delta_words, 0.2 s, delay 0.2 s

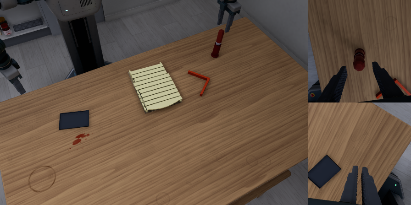R -579 915 691, 0 100 0, -74 0 68, 10. L 398 907 1143, 4 100 2, 46 0 -89, 60. Base. Camera 1133, 2 82 57, 100 -2 0

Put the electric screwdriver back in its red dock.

R right 0 tipaway 0 open 1 L left 1 up 14 near 1 tipaway 0
